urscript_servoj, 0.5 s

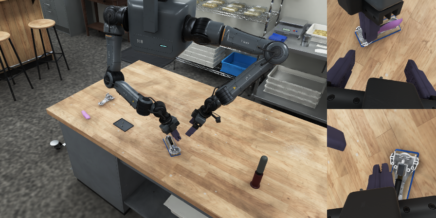R joints 19 -1 -69 82 -51 -47 65, 211 217 95, -12 50 -86, 83 -43 -36, 4. L joints -37 88 -27 131 -20 -12 23, 169 271 157, 7 -47 -88, -99 -16 0, 94. Torso joints 561. Base. Camera 1221 581 1077, -73 -33 -59, -42 91 2
servoj([0.3243, -0.0154, -1.2075, 1.4234, -0.8973, -0.8160, 1.1325]) # right
rq_move(245) # right
servoj([-0.6462, 1.5398, -0.4686, 2.2875, -0.3510, -0.2086, 0.4091]) # left
rq_move(0) # left
set_torso([0.561])
set_base([0.000, 0.000, 0.0000])

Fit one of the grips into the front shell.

servoj([0.3143, 0.0004, -1.2147, 1.3173, -0.8102, -0.6712, 1.0221]) # right
rq_move(242) # right
servoj([-0.6199, 1.4625, -0.4608, 2.2630, -0.4216, -0.2381, 0.3856]) # left
